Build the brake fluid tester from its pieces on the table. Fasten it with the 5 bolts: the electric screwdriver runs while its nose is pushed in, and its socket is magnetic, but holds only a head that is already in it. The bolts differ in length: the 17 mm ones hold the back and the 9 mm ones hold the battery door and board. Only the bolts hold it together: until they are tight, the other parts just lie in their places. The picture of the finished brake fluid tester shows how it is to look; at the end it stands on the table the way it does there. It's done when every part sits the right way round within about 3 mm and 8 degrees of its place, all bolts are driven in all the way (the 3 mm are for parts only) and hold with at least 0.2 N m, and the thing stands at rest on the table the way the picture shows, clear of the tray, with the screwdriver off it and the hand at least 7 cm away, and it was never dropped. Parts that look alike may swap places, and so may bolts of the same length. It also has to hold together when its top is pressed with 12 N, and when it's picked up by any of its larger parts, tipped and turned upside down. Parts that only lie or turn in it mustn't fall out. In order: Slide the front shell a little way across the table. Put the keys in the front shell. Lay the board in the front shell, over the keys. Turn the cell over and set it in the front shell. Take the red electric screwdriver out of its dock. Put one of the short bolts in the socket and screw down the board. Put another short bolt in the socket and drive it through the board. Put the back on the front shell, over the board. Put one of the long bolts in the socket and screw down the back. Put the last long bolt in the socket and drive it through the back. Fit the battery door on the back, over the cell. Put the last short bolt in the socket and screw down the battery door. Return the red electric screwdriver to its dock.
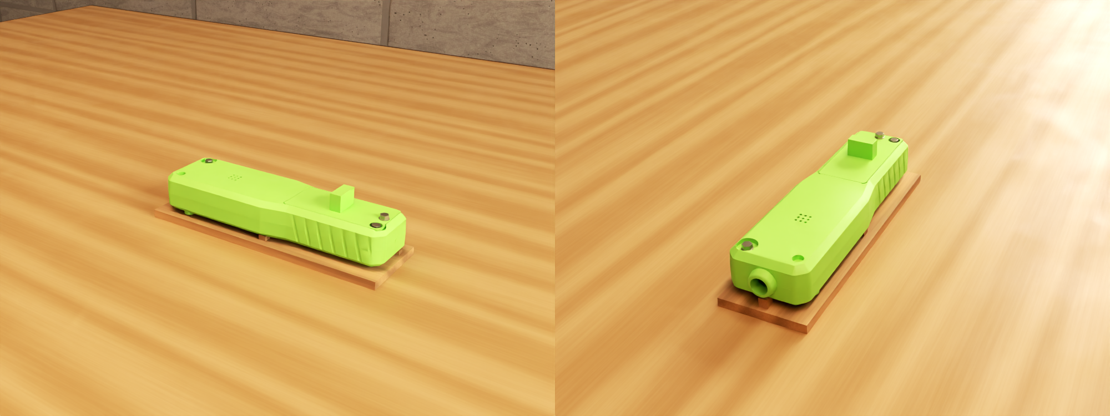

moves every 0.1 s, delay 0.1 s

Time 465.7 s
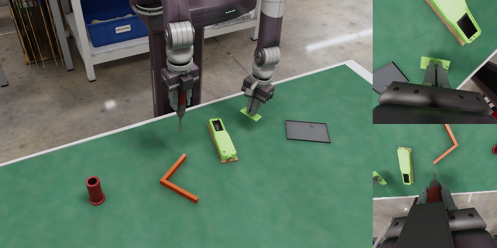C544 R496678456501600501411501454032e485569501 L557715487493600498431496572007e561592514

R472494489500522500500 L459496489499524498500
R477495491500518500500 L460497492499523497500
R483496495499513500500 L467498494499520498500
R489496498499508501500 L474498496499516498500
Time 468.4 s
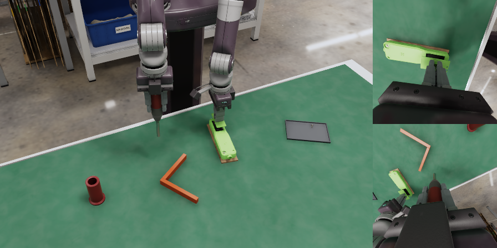C544 R481676450500600501400500493032e477569499 L531716481505600504478497597007e538599514

L501509502502500497500
L500506501
L501504502
L501502500
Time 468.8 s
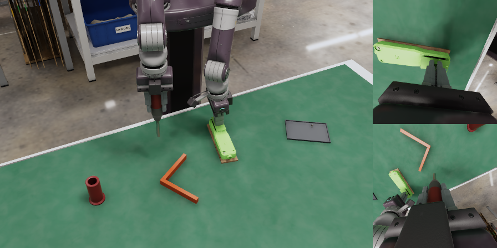C544 R481676450500600501400500493032e477569499 L531720482510599508478494597007e536605513

hold
L500500499499500500500
L500500498
L501501499497501499500
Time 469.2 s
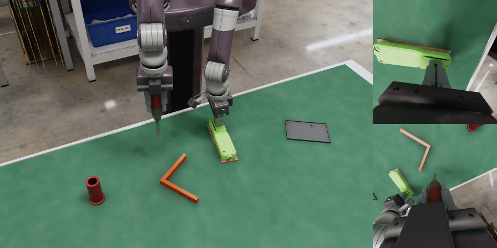C544 R481676450500600501400500493032e477569499 L531721481510599508478495597007e536605513

L500501500496501499500
hold
L498500500498500500500
L497500500498500501500
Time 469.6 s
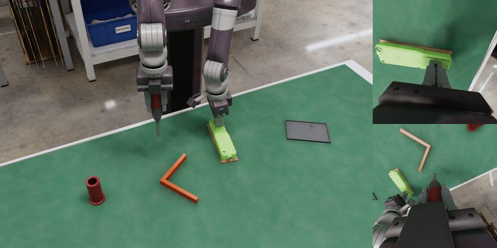C544 R481676450500600501400500493032e477569499 L531721481511599504479499598007e535605513

L497500500499500502500
L498501501499500505500
L500501502498500507500
L501501502498500507500
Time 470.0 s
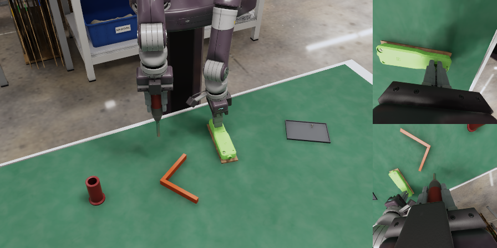C544 R481676450500600501400500493032e477569499 L530721481508600502478499598007e536604514

L501501502498500506500
L500500501499500504500
L500500501
hold
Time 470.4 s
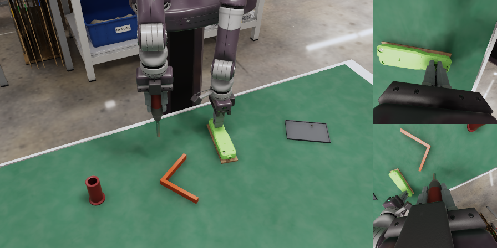C544 R481676450500600501400500493032e477569499 L530722481500600500479500598007e539603513

hold
hold
L500500501500500500505
L500499501
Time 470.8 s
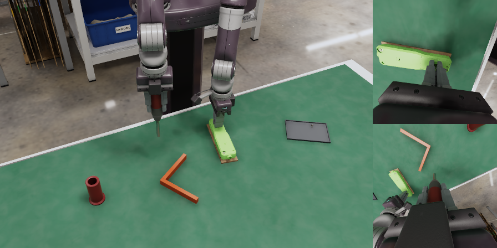C544 R481676450500600501400500493032e477569499 L530722481500600500479500598007e539603513

L500499502500500500506
L500498502
hold
L501497501
